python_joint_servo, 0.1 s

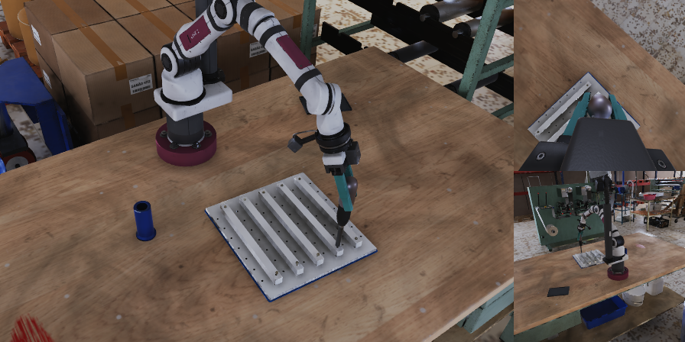R joints -6 39 75 -2 57 -53, 544 98 185, 27 20 -94, 60 -80 0, 34. Camera 1101 -553 968, -61 45 -65, 57 82 3
arm.servo_j([-0.102, 0.689, 1.312, -0.034, 0.999, -0.933])
arm.gripper.move(0.034)

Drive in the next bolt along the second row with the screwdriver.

arm.servo_j([-0.102, 0.692, 1.318, -0.028, 0.986, -0.931])
arm.gripper.move(0.000)
